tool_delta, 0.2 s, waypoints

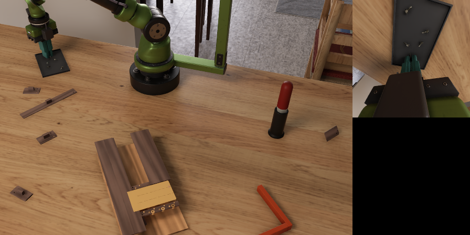R -468 841 1259, 0 100 0, -68 0 -73, 6. Camera 856, 0 68 74, 100 -1 0

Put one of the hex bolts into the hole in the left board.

R500500499500500500494
